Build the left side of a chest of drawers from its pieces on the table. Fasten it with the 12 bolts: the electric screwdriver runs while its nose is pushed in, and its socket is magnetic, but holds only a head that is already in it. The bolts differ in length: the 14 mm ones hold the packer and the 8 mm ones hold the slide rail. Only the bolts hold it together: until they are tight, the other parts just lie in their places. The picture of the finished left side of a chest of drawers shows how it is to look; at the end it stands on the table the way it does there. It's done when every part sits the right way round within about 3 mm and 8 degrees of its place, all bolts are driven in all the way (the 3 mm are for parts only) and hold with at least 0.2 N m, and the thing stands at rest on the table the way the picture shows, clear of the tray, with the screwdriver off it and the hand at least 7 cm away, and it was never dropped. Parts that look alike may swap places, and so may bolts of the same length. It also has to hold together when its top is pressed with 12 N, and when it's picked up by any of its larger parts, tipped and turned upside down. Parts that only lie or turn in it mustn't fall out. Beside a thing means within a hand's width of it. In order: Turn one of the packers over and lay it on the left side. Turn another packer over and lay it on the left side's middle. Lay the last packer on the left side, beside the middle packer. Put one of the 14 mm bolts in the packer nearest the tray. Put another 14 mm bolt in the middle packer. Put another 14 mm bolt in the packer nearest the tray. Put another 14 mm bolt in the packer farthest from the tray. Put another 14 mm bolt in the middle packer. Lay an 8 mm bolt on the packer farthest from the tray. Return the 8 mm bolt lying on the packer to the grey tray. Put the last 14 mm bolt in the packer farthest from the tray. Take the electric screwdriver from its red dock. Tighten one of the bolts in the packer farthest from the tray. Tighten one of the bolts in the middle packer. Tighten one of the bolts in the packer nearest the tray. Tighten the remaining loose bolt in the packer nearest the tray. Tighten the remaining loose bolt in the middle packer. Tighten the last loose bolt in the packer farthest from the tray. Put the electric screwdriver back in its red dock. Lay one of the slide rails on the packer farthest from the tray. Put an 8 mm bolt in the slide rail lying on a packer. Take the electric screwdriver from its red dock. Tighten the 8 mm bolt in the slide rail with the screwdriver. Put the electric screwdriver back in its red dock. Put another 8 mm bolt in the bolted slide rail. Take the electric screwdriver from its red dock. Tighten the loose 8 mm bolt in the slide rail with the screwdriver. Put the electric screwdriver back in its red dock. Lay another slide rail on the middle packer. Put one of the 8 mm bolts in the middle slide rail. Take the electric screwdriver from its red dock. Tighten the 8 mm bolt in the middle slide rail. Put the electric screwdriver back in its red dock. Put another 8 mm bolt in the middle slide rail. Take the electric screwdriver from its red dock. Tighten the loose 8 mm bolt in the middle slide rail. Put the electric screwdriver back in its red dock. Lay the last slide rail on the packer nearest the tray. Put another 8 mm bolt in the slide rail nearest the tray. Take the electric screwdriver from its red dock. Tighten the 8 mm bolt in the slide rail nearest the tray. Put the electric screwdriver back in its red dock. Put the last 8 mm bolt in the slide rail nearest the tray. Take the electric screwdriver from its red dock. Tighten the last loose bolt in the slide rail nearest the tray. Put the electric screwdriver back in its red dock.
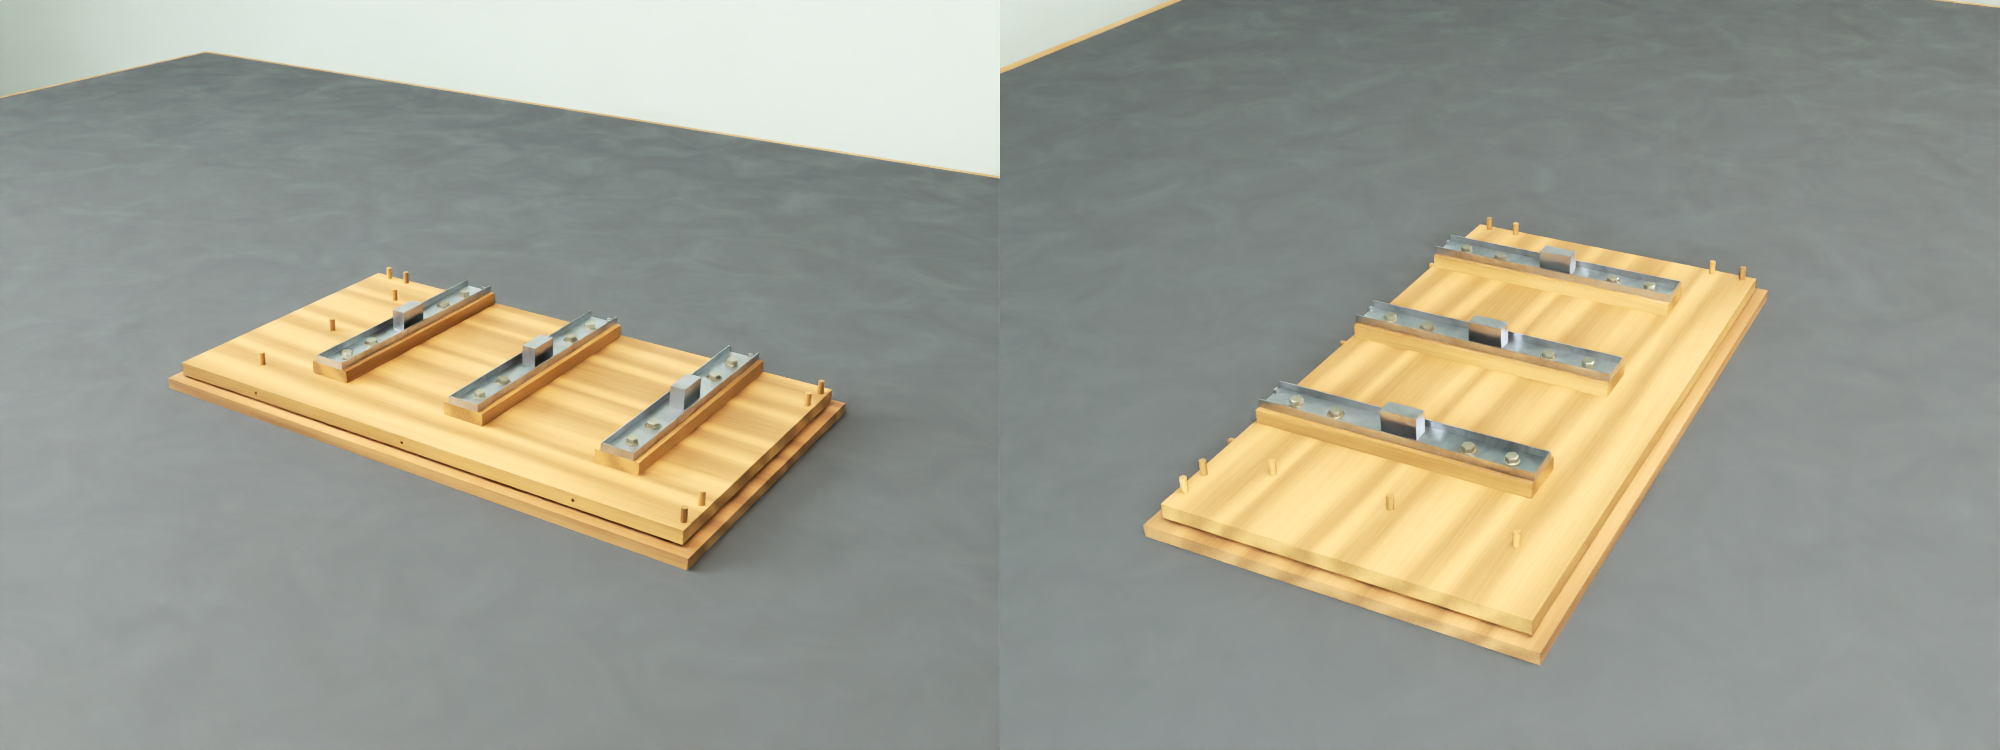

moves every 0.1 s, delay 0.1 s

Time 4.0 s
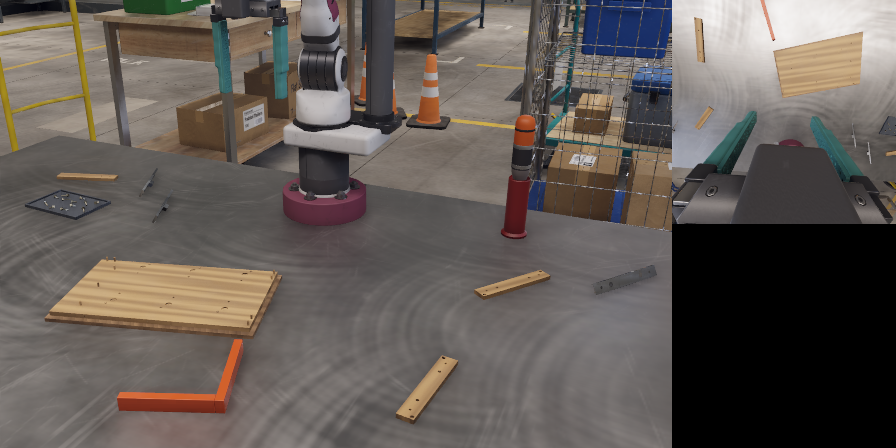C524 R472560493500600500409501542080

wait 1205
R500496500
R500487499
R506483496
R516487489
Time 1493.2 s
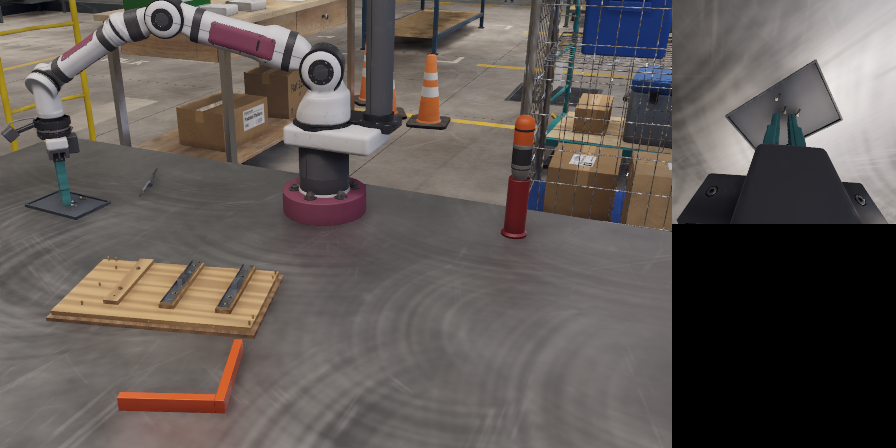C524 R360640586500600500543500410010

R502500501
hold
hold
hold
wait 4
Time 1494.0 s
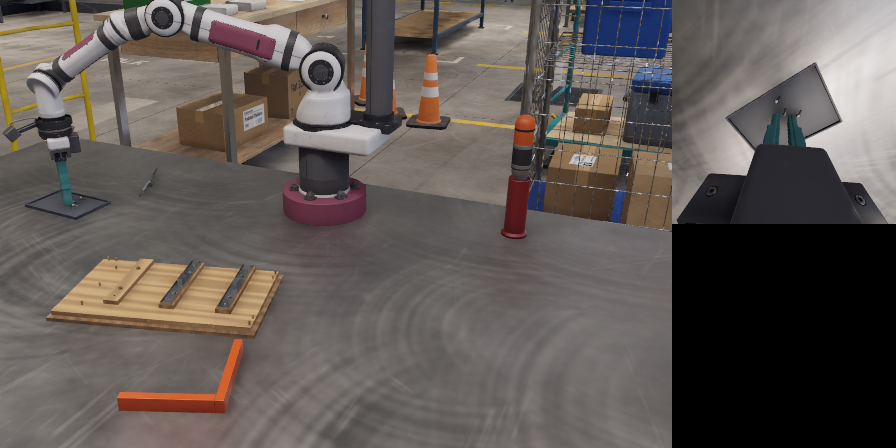C524 R361640586500600500543500410010

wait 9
R499500500
hold
R499500501
hold
R500500500
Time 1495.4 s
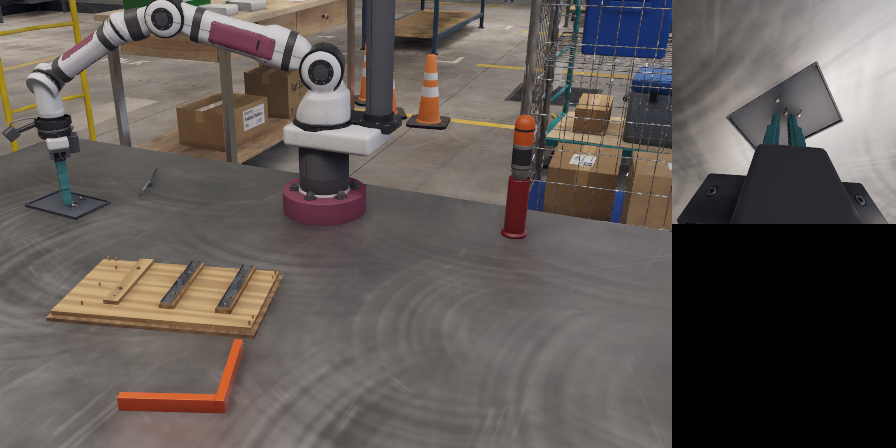C524 R360640587500600500543500410010

hold
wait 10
R500500500500500500497
R500500500500500500507
R500500500500500500497
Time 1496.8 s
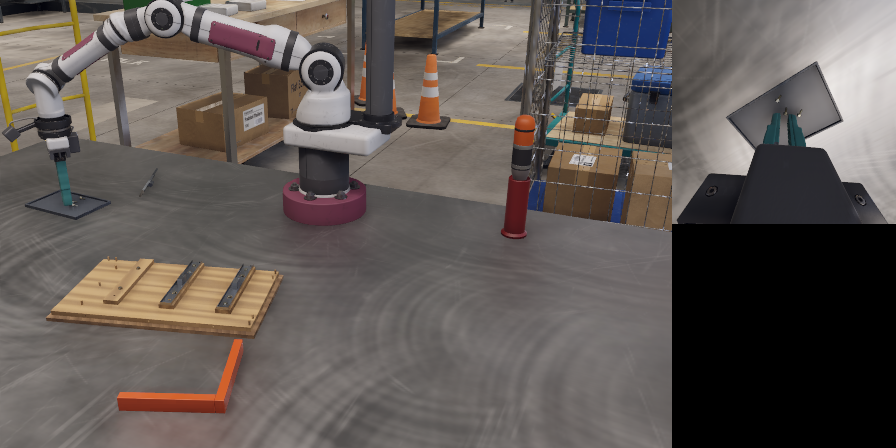C524 R360640587500600500543500410006

hold
hold
hold
hold
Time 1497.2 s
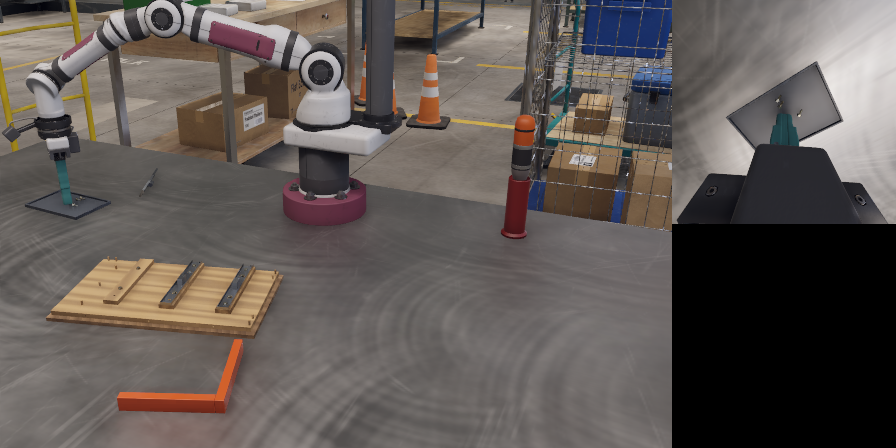C524 R360640587500600500543500410000

hold
hold
hold
hold
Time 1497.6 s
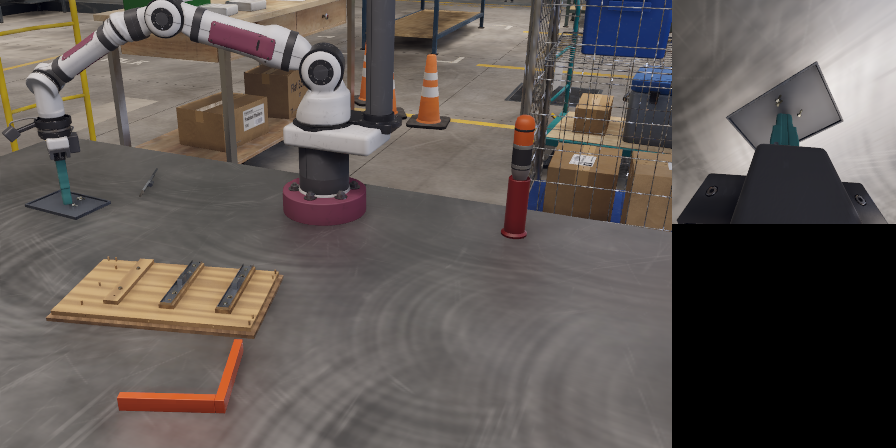C524 R360640587500600500543500410000

hold
hold
hold
R500500500500500500510
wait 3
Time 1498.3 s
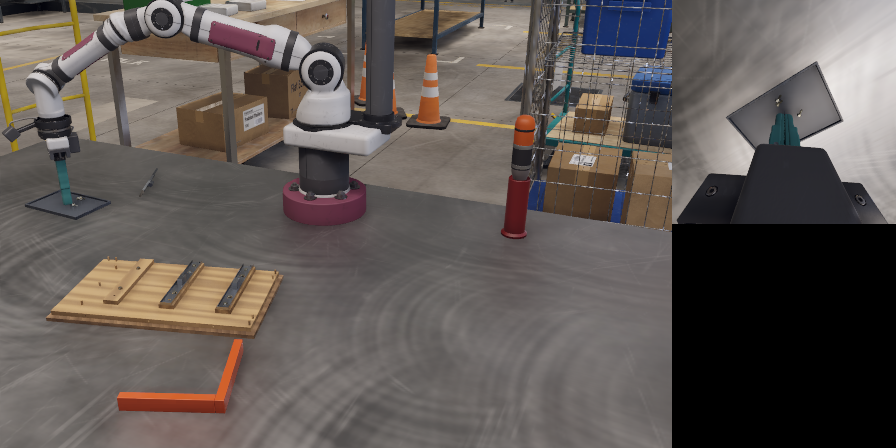C524 R360640587500600500543500410010

hold
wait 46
R500497500
R501489500
R501483499500504500500
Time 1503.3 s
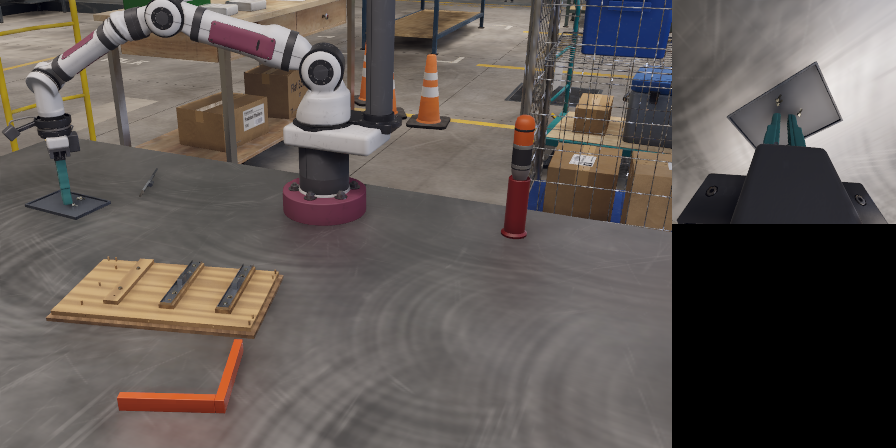C524 R361637587500600500543500410010

R501483496500516500500
R500487494500525500500
R499495492500525500500
R498502491500520500500
